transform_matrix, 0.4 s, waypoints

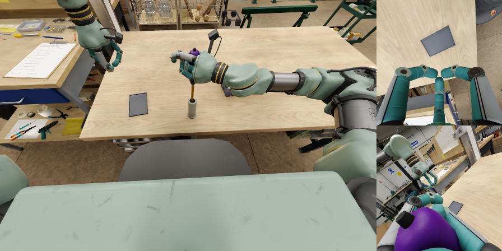R 491 29 278, 50 87 -3, 38 -24 -89, 9, tips 0 0 135, -14 -8 56, 18 -12 84. L 539 269 222, 0 0 -100, -97 -23 0, 8, tips 0 12 133, 10 -6 132, -11 -6 133. Base. Camera 92 -3 537, 49 -2 -87, -5 -100 0
right matrix: 0.782 0.378 0.496 0.491 -0.433 -0.243 0.868 0.029 0.449 -0.893 -0.027 0.278; gripper: 0.009; thumb: 0.000 0.000 0.135; index: -0.014 -0.008 0.056; middle: 0.018 -0.012 0.084
left matrix: 0.226 -0.974 -0.002 0.539 -0.974 -0.226 -0.003 0.269 0.003 0.003 -1.000 0.222; gripper: 0.008; thumb: 0.000 0.012 0.133; index: 0.010 -0.006 0.132; middle: -0.011 -0.006 0.133
base: 0.000 0.000 0.000

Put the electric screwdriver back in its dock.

right matrix: 0.780 0.384 0.494 0.489 -0.427 -0.251 0.869 0.028 0.458 -0.888 -0.031 0.222; gripper: 0.000; thumb: 0.000 0.001 0.135; index: 0.011 0.013 0.020; middle: -0.023 0.002 0.021
left matrix: 0.227 -0.974 -0.002 0.539 -0.974 -0.227 -0.003 0.269 0.003 0.002 -1.000 0.222; middle: -0.010 -0.006 0.132
